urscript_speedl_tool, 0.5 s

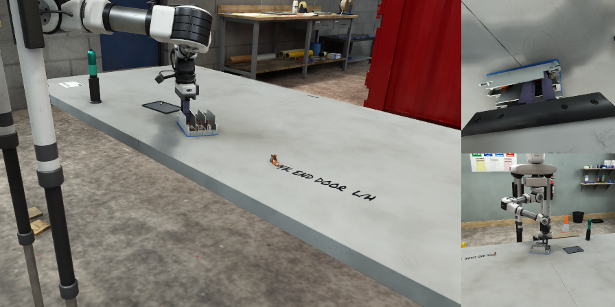R -140 418 1335, 1 100 0, -34 0 94, 14. Base. Camera 1210, 2 38 92, 100 -4 0

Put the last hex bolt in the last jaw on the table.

speedl(in_tool([0.002, -0.001, -0.040, 0.00, 0.00, 0.00]), a=5)
rq_move(222)
set_base([0.000, 0.000, 0.000])
